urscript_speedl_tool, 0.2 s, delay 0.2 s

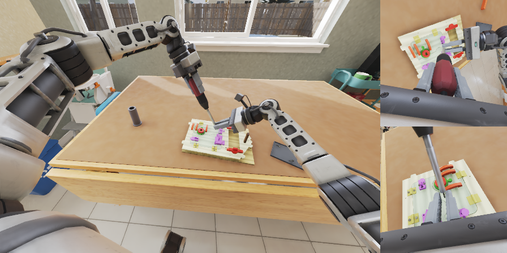R 122 378 426, -76 59 27, 34 1 94, 10. L 29 223 460, 47 87 -16, 60 -45 -66, 34. Base. Head 20 42. Camera 456, 0 67 74, 100 0 0

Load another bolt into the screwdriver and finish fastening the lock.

speedl(in_tool([0.002, 0.010, -0.111, -0.02, -0.08, 0.27]), a=5) # right
rq_move(231) # right
speedl(in_tool([0.006, 0.025, -0.072, 0.07, -0.02, 0.01]), a=5) # left
rq_move(254) # left
set_base([0.000, 0.000, 0.00])
set_head([0.00, 0.00])
